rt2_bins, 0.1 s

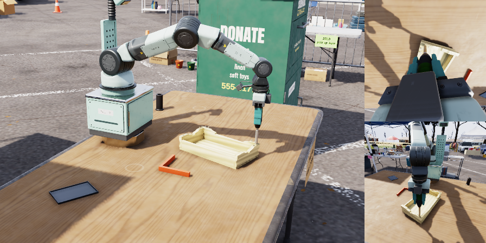R 616 63 172, 1 0 -100, 16 -99 0, 33. Camera 987 -1631 770, -37 87 -34, 92 39 2

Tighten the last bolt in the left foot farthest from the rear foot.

0 128 128 128 128 128 128 255
